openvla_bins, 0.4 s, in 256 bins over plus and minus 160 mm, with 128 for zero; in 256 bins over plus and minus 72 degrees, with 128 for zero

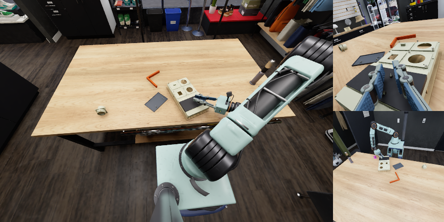R 202 -83 723, -86 -31 40, 48 -76 44, 21. Base. Camera 1427, 0 -50 -87

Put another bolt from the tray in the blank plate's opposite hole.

129 130 133 128 128 127 21 128 128 128
